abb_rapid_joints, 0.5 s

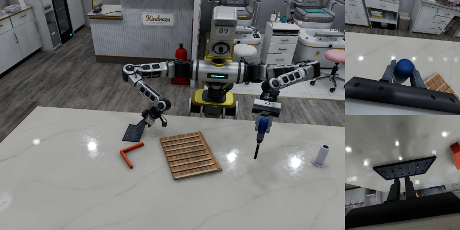R joints 99 70 -120 128 -127 108 144, 339 -420 42, 7 -70 -71, 100 10 0, 14. L joints 127 50 -115 108 -114 48 60, 584 186 283, 83 -17 -53, -21 -98 0, 34. Torso joints 287. Base. Camera 1492 -57 940, -82 -12 -57, -15 99 0
T_ROB_R: MoveAbsJ [98.8,69.8,-120.3,127.8,-127.4,107.7,143.8], vmax, fine, tool0;
T_ROB_R: g_MoveTo 13.6;
T_ROB_L: MoveAbsJ [126.9,50.0,-114.8,107.6,-114.3,48.0,59.9], vmax, fine, tool0;
T_ROB_L: g_MoveTo 34.4;
Set_torso [286.7];
Set_base [0.0,0.0,0.0];

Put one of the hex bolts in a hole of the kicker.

T_ROB_R: MoveAbsJ [97.1,69.1,-120.8,127.1,-128.6,106.7,145.1], vmax, fine, tool0;
T_ROB_L: MoveAbsJ [127.0,50.0,-114.8,107.7,-114.3,48.0,59.8], vmax, fine, tool0;
T_ROB_L: g_MoveTo 0.3;
Set_base [-0.1,0.0,0.0];
